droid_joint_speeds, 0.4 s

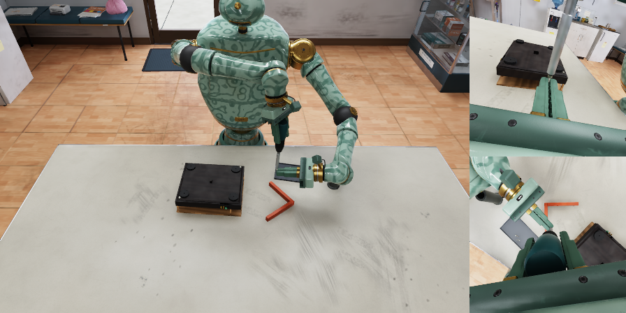R joints 124 -10 -99 60 139 -92 45, 538 137 294, 16 19 -97, 77 -64 0, 37. L joints 57 38 -49 68 -72 96 -122, 537 146 127, -16 -97 -16, -99 16 0, 2. Torso joints 250. Base. Camera 1397 13 991, -73 -3 -68, -3 100 0

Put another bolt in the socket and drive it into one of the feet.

[-0.02, -0.01, -0.01, 0.00, -0.03, 0.02, 0.00, 0.75, 0.00, 0.00, 0.00, 0.00, 0.00, 0.00, 0.00, 1.00, 0.000, 0.000, 0.000, 0.000]
